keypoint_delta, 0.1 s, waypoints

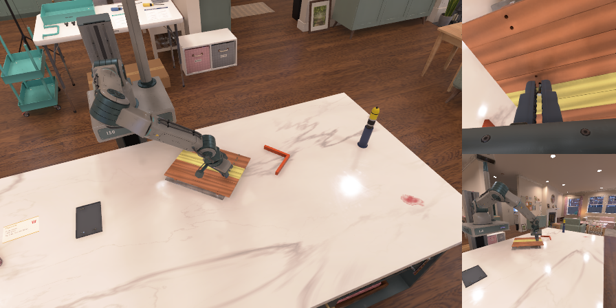R -38 985 873, 28 94 22, -78 8 62, 6. Base. Camera 1047, -1 70 71, 100 1 0

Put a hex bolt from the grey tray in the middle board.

R499506501498500502507500494 B500500500
